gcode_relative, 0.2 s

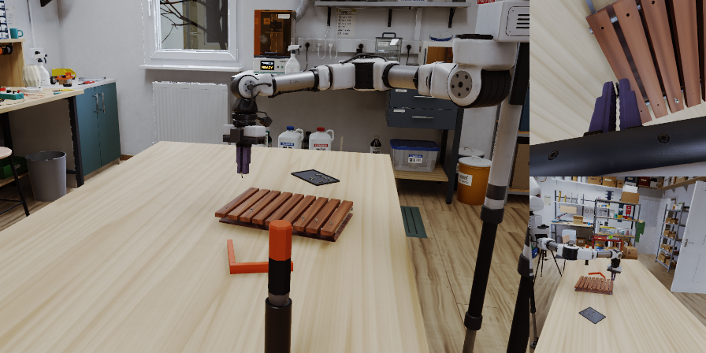R 802 -90 112, 0 15 -99, -92 40 6, 6. Base. Camera 547 1205 494, 14 -95 -29, -99 -15 1

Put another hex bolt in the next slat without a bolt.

G91 G1 X-6.3 Y43.5 Z-8.8 A7.0 B-2.6 C2.9 S0.1
